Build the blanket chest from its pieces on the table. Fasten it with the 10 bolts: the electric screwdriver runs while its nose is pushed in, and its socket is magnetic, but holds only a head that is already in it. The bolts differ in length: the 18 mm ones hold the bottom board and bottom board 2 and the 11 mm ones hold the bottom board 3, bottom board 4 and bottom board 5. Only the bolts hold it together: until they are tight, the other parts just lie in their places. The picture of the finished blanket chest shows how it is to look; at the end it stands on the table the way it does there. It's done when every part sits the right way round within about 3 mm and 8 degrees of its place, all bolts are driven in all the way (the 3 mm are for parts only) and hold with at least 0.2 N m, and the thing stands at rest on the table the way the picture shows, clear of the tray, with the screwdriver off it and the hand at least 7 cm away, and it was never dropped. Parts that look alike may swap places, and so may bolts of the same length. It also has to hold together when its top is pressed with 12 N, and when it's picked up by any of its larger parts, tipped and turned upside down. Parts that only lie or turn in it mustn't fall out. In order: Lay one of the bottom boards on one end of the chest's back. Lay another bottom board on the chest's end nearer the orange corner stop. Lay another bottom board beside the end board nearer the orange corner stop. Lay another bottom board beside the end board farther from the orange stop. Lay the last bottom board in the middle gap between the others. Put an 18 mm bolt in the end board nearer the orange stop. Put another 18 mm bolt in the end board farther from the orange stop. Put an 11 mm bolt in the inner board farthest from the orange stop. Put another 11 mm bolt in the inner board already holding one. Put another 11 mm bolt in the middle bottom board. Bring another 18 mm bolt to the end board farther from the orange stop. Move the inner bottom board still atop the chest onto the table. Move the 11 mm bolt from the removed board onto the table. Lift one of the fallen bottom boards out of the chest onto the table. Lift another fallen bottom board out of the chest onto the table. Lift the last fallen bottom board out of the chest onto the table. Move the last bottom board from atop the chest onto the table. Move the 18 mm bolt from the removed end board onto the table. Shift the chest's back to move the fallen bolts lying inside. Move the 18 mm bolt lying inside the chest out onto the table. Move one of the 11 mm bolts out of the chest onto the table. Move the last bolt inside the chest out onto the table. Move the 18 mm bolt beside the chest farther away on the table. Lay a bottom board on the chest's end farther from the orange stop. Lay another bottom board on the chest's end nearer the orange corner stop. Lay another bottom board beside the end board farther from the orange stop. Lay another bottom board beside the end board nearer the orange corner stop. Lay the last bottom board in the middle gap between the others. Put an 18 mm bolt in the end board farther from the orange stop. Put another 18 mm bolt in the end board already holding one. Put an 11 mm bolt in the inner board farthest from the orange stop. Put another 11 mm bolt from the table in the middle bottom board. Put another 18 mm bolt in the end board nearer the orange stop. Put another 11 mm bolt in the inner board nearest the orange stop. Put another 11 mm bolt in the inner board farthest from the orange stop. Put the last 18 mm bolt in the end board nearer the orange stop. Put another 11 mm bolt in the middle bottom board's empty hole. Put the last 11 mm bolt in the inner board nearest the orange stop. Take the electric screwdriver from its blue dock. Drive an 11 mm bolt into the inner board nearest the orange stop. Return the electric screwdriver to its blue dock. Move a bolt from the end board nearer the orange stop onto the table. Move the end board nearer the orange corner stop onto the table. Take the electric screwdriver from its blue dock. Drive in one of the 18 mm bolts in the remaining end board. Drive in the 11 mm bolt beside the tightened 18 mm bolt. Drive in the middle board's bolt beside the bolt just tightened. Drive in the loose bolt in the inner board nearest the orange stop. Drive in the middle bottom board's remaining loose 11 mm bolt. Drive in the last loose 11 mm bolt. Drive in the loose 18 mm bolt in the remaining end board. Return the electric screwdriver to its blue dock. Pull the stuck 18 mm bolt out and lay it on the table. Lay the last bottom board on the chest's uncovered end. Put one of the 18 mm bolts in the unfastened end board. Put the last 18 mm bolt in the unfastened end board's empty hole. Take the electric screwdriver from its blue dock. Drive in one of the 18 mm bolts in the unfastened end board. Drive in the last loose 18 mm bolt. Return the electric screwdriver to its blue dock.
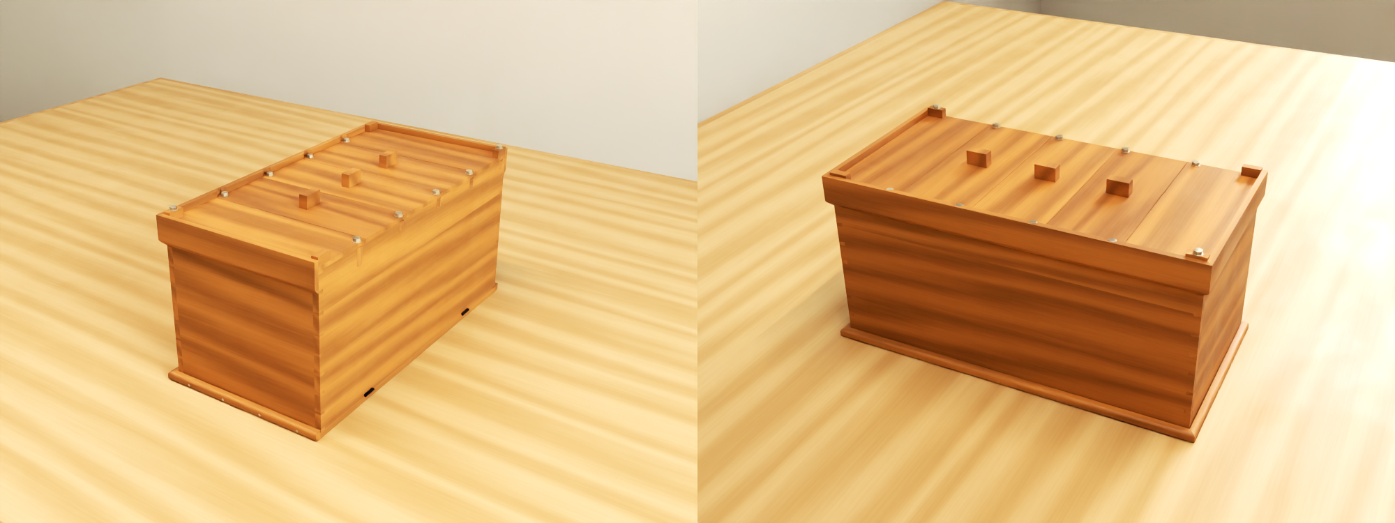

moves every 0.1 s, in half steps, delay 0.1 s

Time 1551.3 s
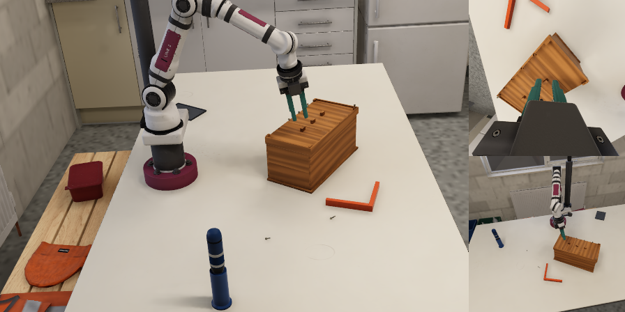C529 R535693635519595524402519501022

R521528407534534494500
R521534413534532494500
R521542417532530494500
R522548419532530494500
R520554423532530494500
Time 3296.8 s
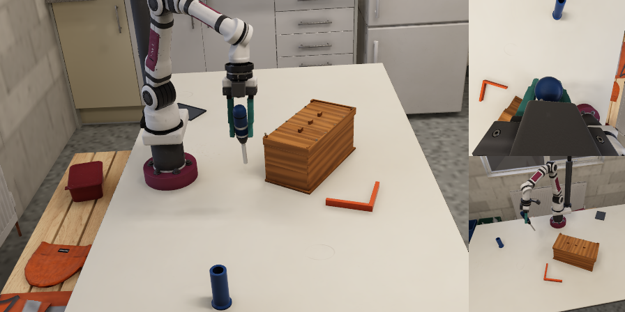C529 R493672581494598481401497514034

R524492611495532510500
R526488609491532511500
R524486607486532509500
R524486603484532507500
R522488601482530507500
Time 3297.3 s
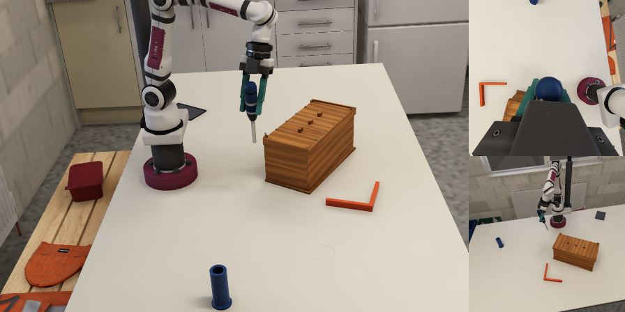C529 R499670609479595476410490542034

R523490599482528505500
R523492595480528503500
R520498579482524503500
R513506561486518503500
R508512542490512501500
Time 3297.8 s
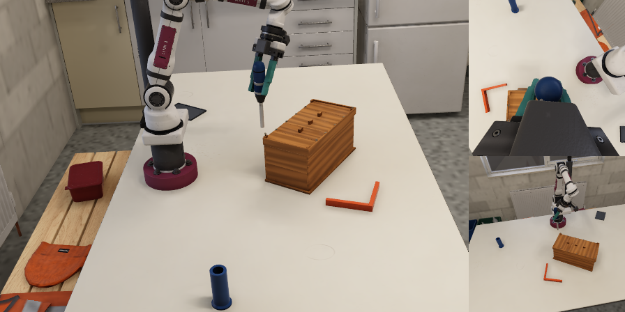C529 R505668633468588466423497564034

R505514522
R502510508
hold
hold
hold
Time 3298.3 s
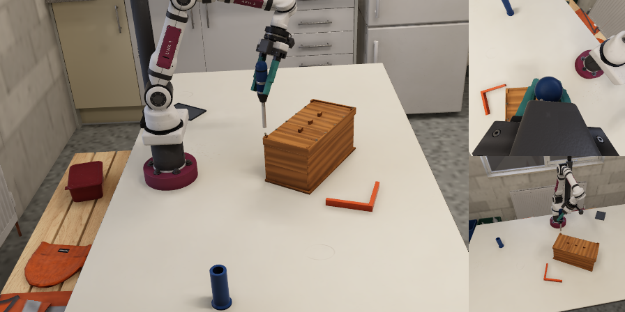C529 R506670639466587464426499568034

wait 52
R502502500
R502510500
R502518500
R500520500
R500518500
R500514502
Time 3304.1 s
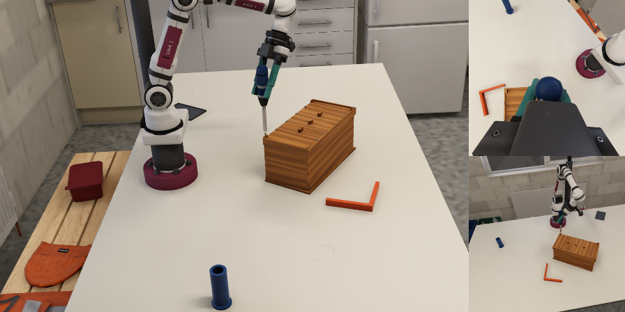C529 R506674638466587464426499568034

R500510502
R500508500
hold
R500506500
R500506500
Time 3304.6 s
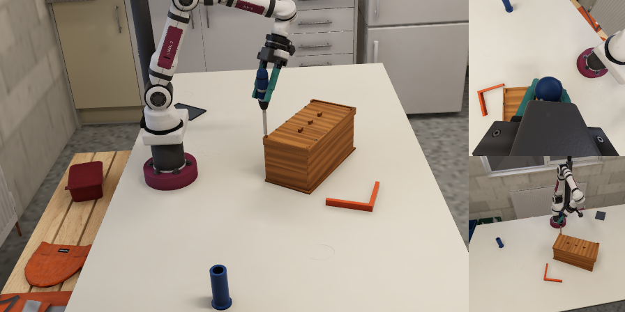C529 R506676639466587464426499568034

R500508500
hold
R498506498
R498506500
hold
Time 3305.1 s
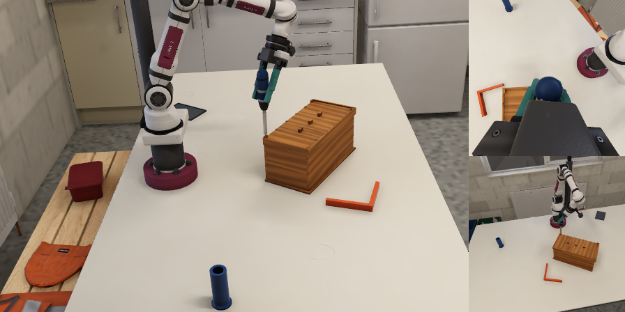C529 R506677639466587464426499568034

hold
hold
hold
hold
hold
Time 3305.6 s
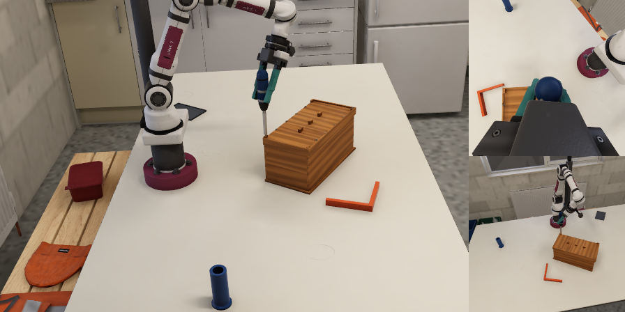C529 R506677639466587464426500568034

hold
hold
R500506500
hold
hold
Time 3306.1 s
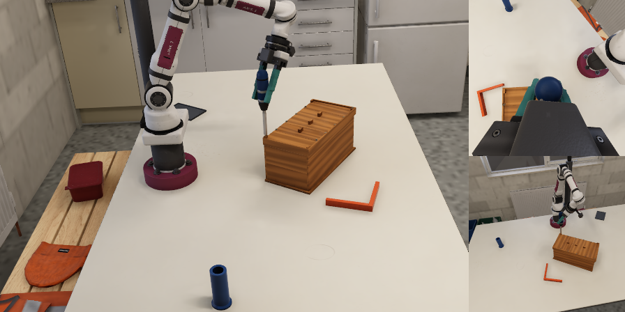C529 R506677639466587464426500568034

R500506500
hold
hold
hold
hold
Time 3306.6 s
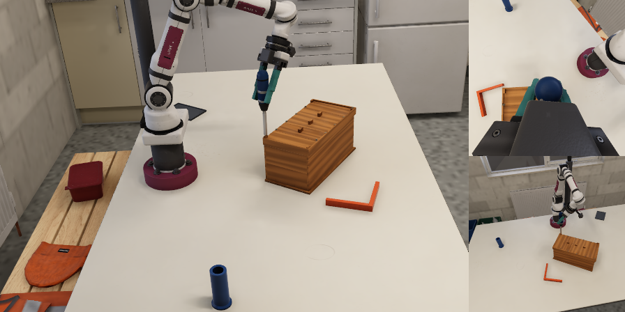C529 R506677639466587464426499568034

hold
hold
hold
hold
hold
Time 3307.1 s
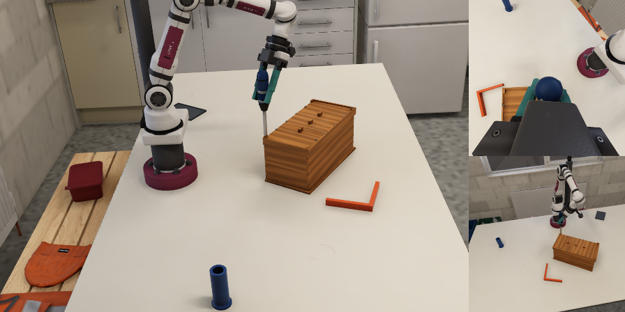C529 R506677639466587464426499568034

hold
hold
hold
R500506500
hold
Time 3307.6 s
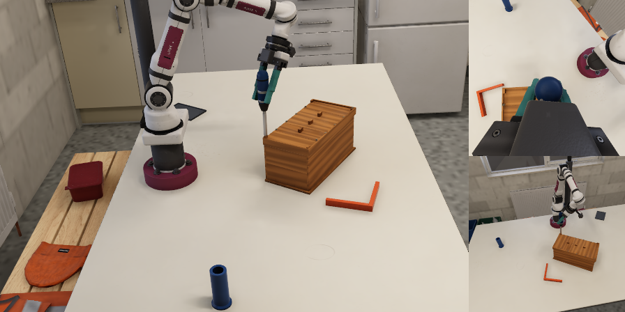C529 R506677639466587464426499568034

hold
hold
R500506500
hold
hold
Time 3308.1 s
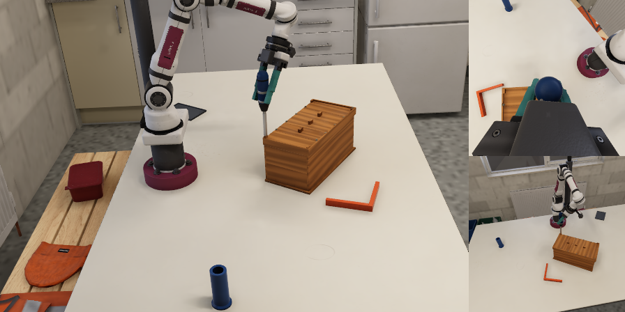C529 R506678639466587464426499568034

hold
R498506498
hold
hold
hold
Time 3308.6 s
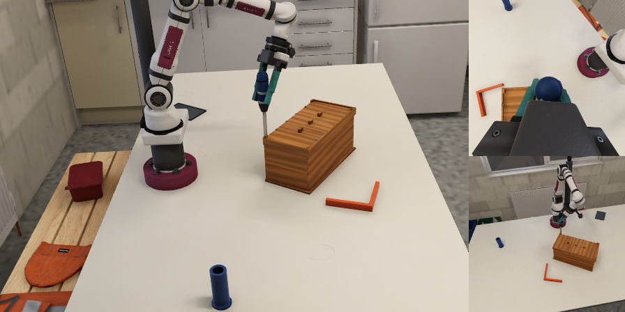C529 R506678639466587464426499568034

R500506500
hold
hold
hold
hold
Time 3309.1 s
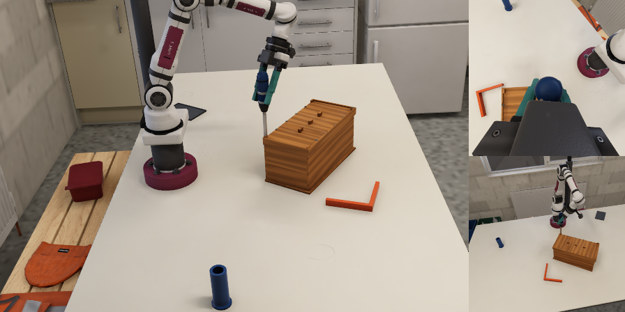C529 R506678639466587464426499568034

hold
hold
hold
hold
hold
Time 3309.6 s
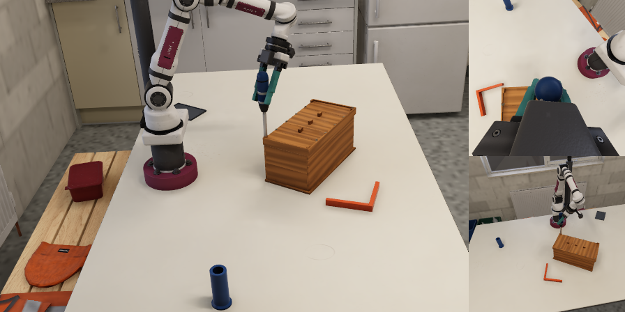C529 R506678639466587464426499567034

hold
hold
R500502498500498500500
R500498498500494500500
R500492500
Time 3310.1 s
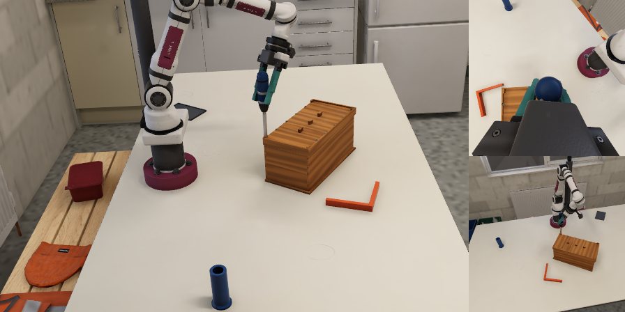C529 R506678639466587464426499567034

R500486500
R500488500
hold
R500496500
hold
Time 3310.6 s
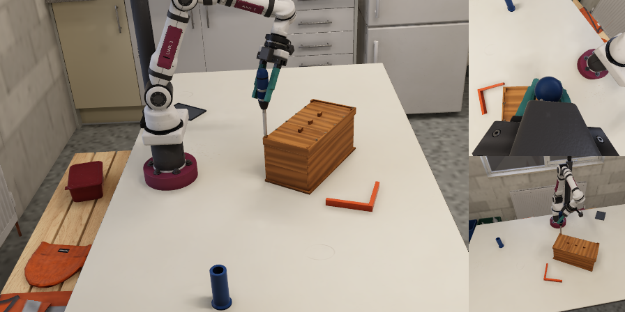C529 R506676639467587463425499566034

hold
hold
hold
hold
R500498500500498500500
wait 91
R502498500
R506496498500498500500
R512492495502492500500
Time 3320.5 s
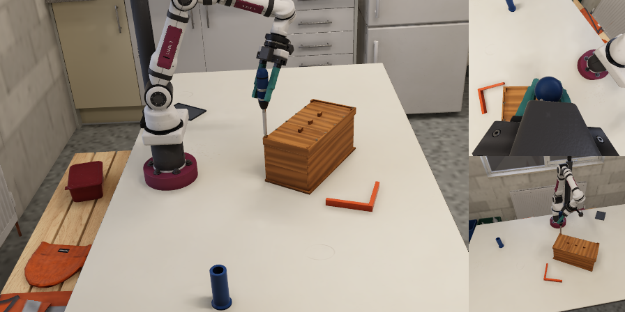C529 R506676638467587463424499565034

R526492491504480498500
R543492486506468498500
R563494481506456496500
R575494478506446496500
R581494476504442496500
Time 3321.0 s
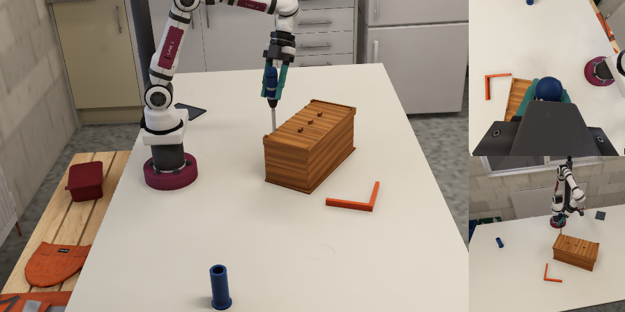C529 R515674636477589460412498547034

R583494475502440496500
R581494478498438496500
R579494480496440496500
R571494480494446498500
R559494481492454498500
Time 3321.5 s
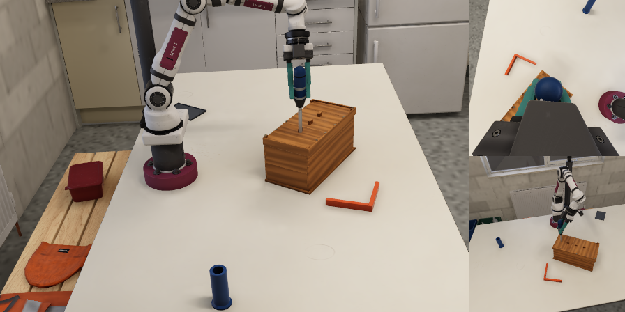C529 R535673630501589455400499496034

R541494486494466498500
R526496493496478498500
R512498497
R504498500
hold
